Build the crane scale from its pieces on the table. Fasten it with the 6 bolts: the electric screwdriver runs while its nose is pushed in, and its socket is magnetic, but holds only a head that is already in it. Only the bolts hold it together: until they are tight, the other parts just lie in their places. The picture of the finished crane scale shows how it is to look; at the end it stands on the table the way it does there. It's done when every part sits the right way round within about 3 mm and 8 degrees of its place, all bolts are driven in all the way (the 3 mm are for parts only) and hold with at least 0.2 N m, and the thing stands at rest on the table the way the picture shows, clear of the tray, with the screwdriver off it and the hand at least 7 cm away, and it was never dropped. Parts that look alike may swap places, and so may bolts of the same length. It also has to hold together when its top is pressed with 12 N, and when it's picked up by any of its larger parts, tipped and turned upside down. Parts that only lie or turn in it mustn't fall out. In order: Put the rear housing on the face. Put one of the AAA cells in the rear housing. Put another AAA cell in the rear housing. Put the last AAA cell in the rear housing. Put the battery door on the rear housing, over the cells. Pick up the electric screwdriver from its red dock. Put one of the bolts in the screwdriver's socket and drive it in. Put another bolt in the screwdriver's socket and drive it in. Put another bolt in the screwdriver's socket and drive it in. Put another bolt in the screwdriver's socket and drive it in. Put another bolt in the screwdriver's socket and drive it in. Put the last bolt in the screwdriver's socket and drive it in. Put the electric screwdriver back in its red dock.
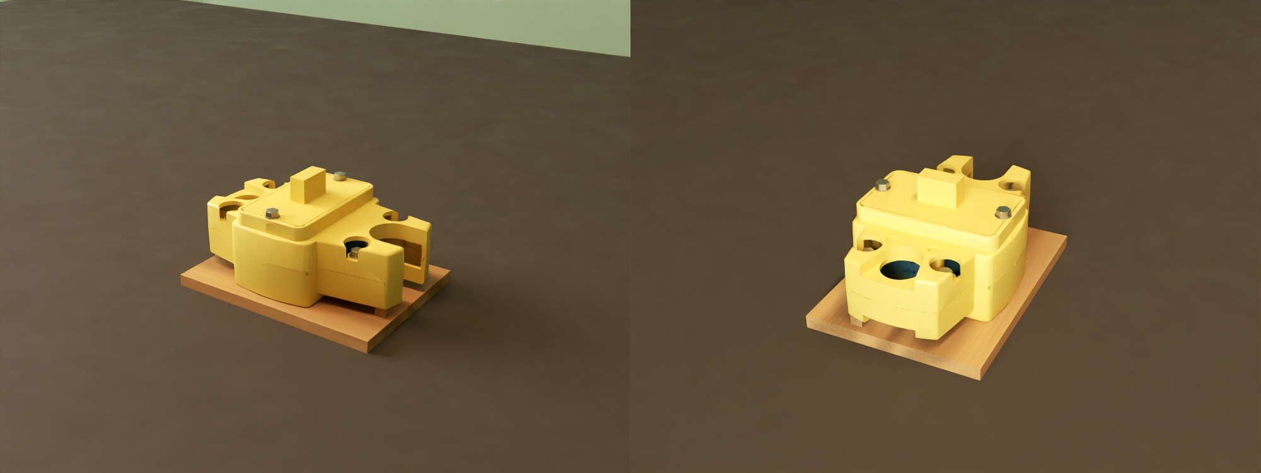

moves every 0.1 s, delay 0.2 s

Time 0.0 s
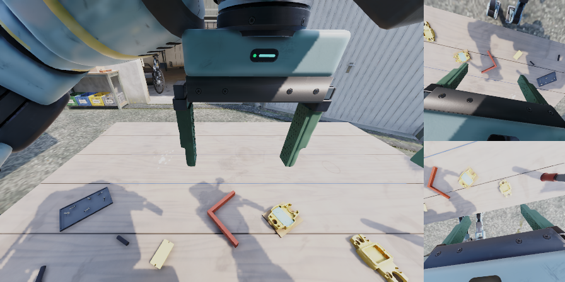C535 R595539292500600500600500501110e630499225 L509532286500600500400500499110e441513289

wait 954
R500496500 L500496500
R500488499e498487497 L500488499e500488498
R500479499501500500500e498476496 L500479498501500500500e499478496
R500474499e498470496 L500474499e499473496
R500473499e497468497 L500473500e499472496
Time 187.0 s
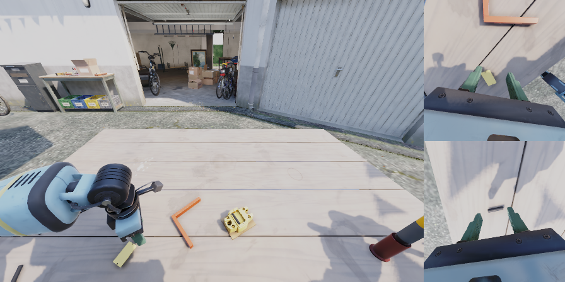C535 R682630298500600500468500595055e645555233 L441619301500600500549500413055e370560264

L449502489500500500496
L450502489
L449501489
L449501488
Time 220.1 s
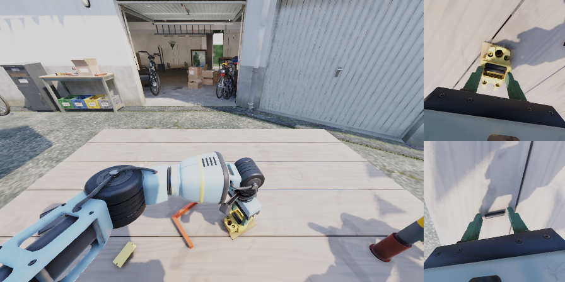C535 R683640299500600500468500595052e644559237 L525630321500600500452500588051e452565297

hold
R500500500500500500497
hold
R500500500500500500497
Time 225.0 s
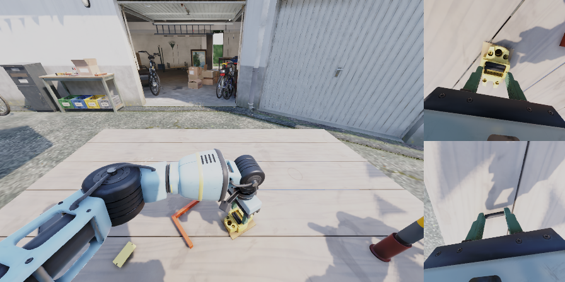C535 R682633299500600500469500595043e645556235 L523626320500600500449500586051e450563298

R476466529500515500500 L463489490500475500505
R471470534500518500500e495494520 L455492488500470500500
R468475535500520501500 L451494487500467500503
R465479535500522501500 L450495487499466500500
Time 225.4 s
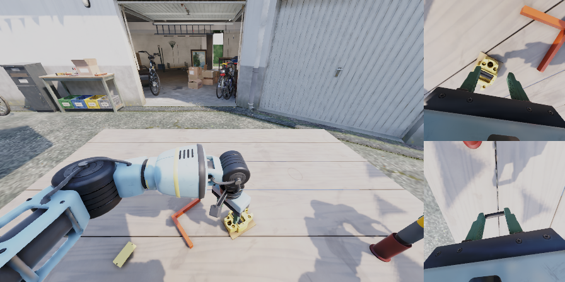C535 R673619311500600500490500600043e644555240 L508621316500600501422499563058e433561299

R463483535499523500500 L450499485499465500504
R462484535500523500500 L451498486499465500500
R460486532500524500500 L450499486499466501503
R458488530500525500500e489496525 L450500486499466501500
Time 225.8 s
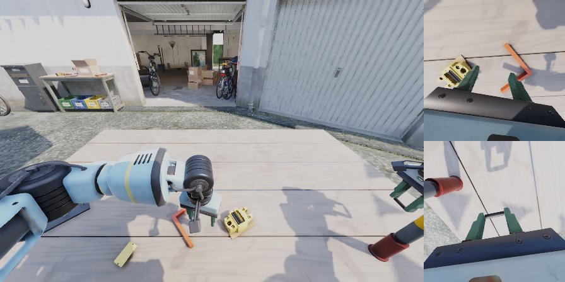C535 R657611327500600500524500597043e639555252 L487620310500600501401500516065e411562295

R457489529500526500500 L450501486500465500504
R455490526500527500500 L449502486500465500500
R453491523500527500500 L450503487500466500503
R452494520500528500500 L451507486499466500500e459498466
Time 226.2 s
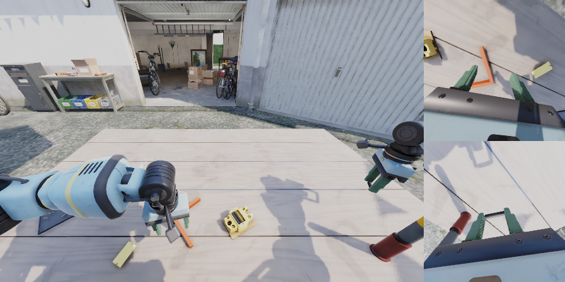C535 R638605339500600500559500581043e634552262 L465619304500600501407500464072e390562284

R450495517500529501500 L452508487499466500503
R449495514500529501500 L454510487499468501500
R449497510500529500500 L459513488500472501500
R447498508500529500500e486499516 L466514491500476500500
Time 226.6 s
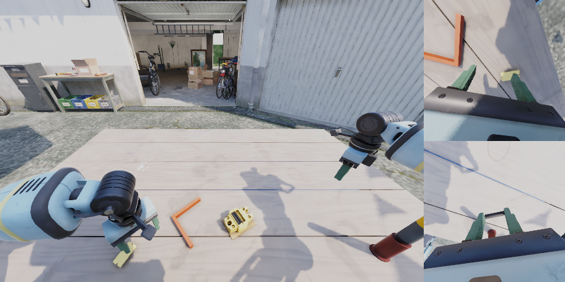C535 R616603346500600500587500549043e628553270 L444623298499600500436500423078e373562268

R447500504500529500500 L475514493500483500500
R447501500500529500500 L485513496500490500500
R447502496500529500500 L493511499500495500505
R448503493500528501500e487502511 L498506500
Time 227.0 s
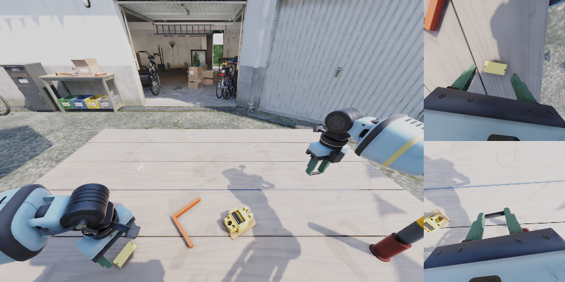C535 R592602348501600500600499507043e622554277 L432629294500600500459500409078e366563257

R448505490500527501500
R449506486500526500500 L500500500500501501497
R449509483500526500500
R450509481500526501500e485506511 L500499500500500500500
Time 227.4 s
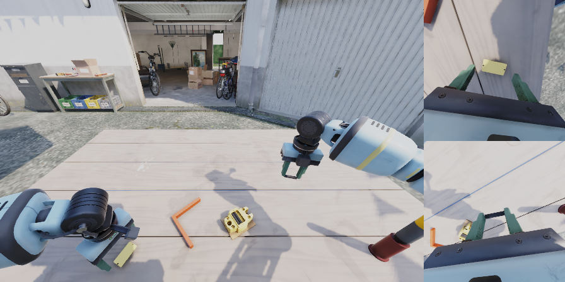C535 R569605344501600500594499466043e615556282 L432631295499600500460499408080e366564257

R452510480500524501500
R453513478500523500500
R455516477500523500500
R458518476500522501500e482511510
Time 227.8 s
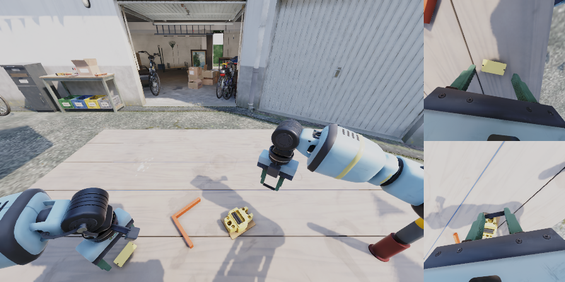C535 R548610335501600500576500434043e608560287 L432631294499600500460499408080e366563257

R462521477500519501500
R468524480500516500500
R476524485500512500500
R487521491
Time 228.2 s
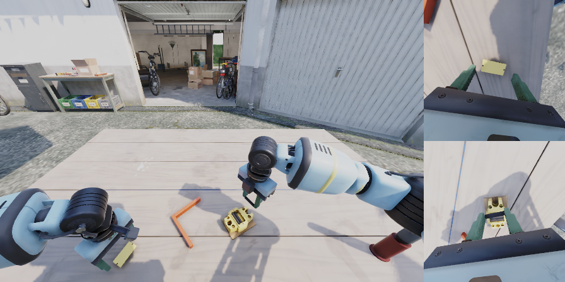C535 R531618325501600501553500415043e600565290 L432630294499600500460499408080e366563257

R495514496500502501500
R499507499
hold
hold
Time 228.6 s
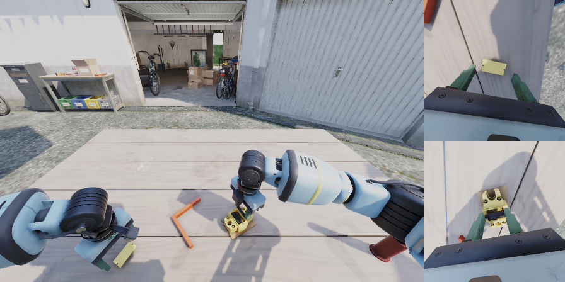C535 R527625322500600500548500412043e598569290 L431630294499600500460499408080e366563257

hold
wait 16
R500504500
R500509500
R499511500
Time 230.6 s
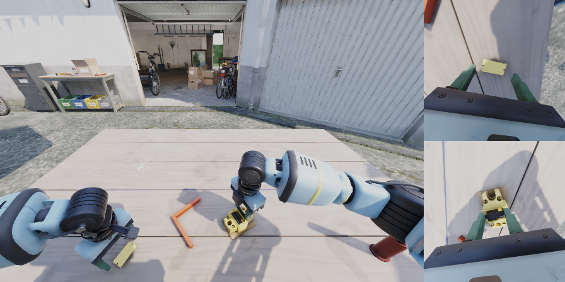C535 R527625322500600500548500413043e598569290 L432630294499600500460499408080e366563257

R499510500
R500507500500500499500
R500505500
R500503500
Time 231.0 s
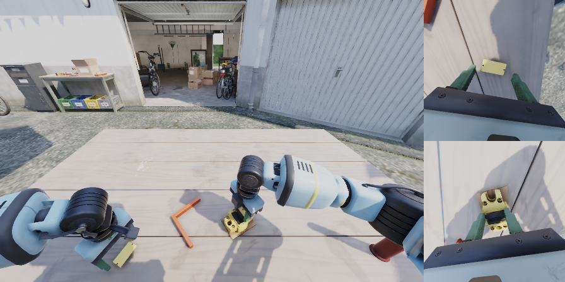C535 R527630322500600500548500413043e597572290 L432630294499600500460499408080e366563257

hold
hold
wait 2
R500500500500500500508
hold
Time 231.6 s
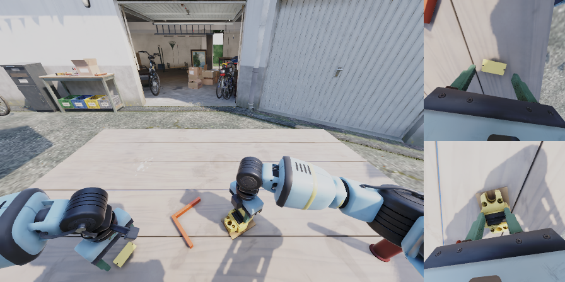C535 R527630322501600500548500412043e597572290 L432630294499600500460499408080e366563257

hold
hold
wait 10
R500499499500500500489
R498496499
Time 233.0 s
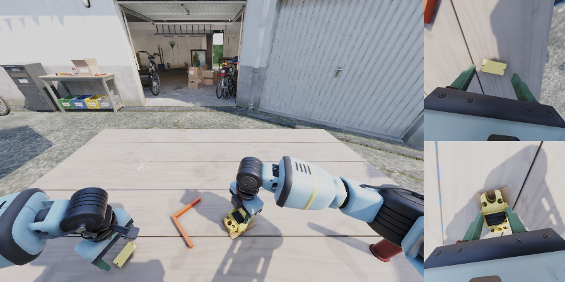C535 R527630322501600500548500412051e597572290 L432630294499600500460499408080e366563257

R495495498500500500476
R492498496
R492501495500500500491e495498502
R495504497
